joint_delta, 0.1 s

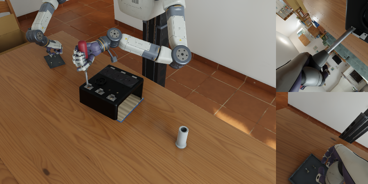R joints 70 40 -98 66 -83 101 36, 481 -341 786, -2 -17 -99, -100 8 1, 2, tips 18 34 106, 19 60 108, 6 43 74, -10 40 66, -21 39 60. L joints 36 38 -46 115 -10 -54 -38, 654 191 1036, 87 50 -5, -48 86 19, 0, tips 36 -57 106, 19 -34 73, 5 -35 74, -9 -30 72, -21 -28 70. Torso joints 706. Base. Camera 1078 919 1611, -55 -50 -66, -67 74 0

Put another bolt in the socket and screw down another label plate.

R500500500499500500499499t500500500i500500500m500500500r500501500l500500500 L503499499496506500499500t499487493i501491483m501492477r498489475l499487474 B500500500
